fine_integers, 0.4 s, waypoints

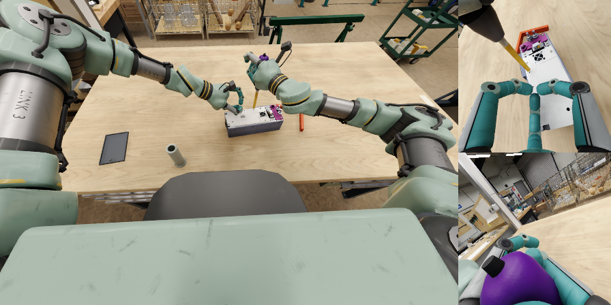R 636 -92 246, 86 51 -1, 22 -40 -89, 9, tips 0 -1 137, -14 -8 56, 18 -12 84. L 556 -75 107, 12 -80 -59, -98 -19 7, 8, tips 0 12 132, 10 -6 132, -11 -6 133. Base. Camera 93 -4 556, 49 -2 -87, -5 -100 0
63624,-9237,24640,-16457,4785,-11608,937,0,-54,13662,-1362,-813,5640,1802,-1199,8429,55571,-7458,10661,18426,-14674,8716,809,0,1217,13225,1028,-610,13235,-1060,-564,13266,0,0,0

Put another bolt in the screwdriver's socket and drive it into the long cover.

63559,-9195,24397,-16530,4797,-11582,0,0,94,13607,1137,1185,1943,-2262,203,2112,55566,-7461,10664,18430,-14678,8714,828,0,1139,13217,1034,-622,13229,-1073,-562,13261,9,-13,-3
